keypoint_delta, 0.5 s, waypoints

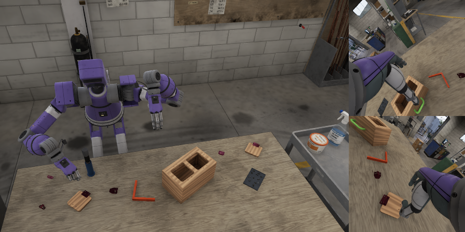R -507 1198 885, 2 100 -1, 82 -3 -57, 31, tips 16 15 108, 16 78 108, 6 43 74, -10 40 66. L -78 906 1039, 1 100 0, -22 0 97, 96, tips 15 12 123, 21 -106 124, 4 -106 125, -13 -107 122. Base. Camera 1386, 2 64 77, 100 -3 0

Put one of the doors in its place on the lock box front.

R499634494497500503504500497t500500501i500500500m500500500r500500500 B500500500
